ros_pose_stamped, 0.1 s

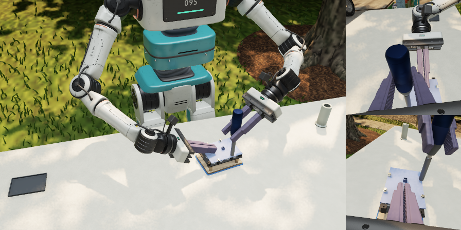R 459 -39 64, -2 90 -43, 100 3 1, 2. L 507 -5 157, 15 -84 -52, -99 -17 0, 32. Base. Camera 1190 -456 831, -75 28 -60, 35 94 0
right_pose: {position: {x: 0.4594, y: -0.0392, z: 0.0642}, orientation: {x: -0.586, y: -0.608, z: -0.378, w: 0.380}}
right_gripper: {position: 0.0025}
left_pose: {position: {x: 0.5071, y: -0.0052, z: 0.1574}, orientation: {x: 0.668, y: -0.561, z: 0.374, w: 0.315}}
left_gripper: {position: 0.0324}
base: {forward: 0.0000, left: 0.0000, turn_left: 0.000}

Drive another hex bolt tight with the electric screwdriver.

right_pose: {position: {x: 0.4589, y: -0.0406, z: 0.0575}, orientation: {x: -0.590, y: -0.610, z: -0.371, w: 0.376}}
right_gripper: {position: 0.0062}
left_pose: {position: {x: 0.5074, y: -0.0043, z: 0.1486}, orientation: {x: 0.669, y: -0.564, z: 0.372, w: 0.310}}
left_gripper: {position: 0.0225}
